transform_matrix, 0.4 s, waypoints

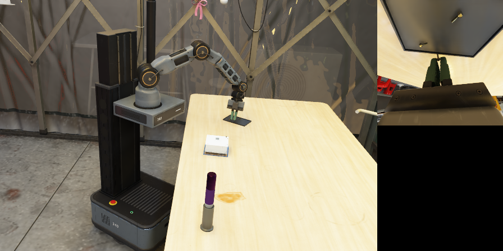R 424 353 797, 5 -30 -95, 95 32 -5, 6. Base. Camera 1255 -1430 1613, -49 77 -41, 83 56 5
matrix: -0.322 0.945 0.049 0.424 0.897 0.321 -0.305 0.353 -0.304 -0.054 -0.951 0.797; gripper: 0.006
base: 0.000 0.000 0.000

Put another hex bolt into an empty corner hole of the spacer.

matrix: -0.310 0.928 -0.207 0.432 0.752 0.106 -0.651 0.275 -0.582 -0.357 -0.731 0.851; gripper: 0.000
